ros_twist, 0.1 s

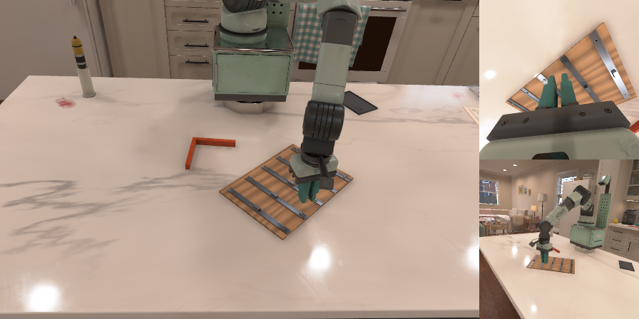R 546 113 53, -7 3 -100, 24 -97 -4, 12. Camera 1155 -93 649, -78 5 -62, 3 100 4

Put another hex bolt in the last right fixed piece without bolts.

twist: {linear: {x: -0.111, y: 0.042, z: 0.032}, angular: {x: 0.28, y: 0.25, z: 1.32}}
gripper: {position: 0.012}
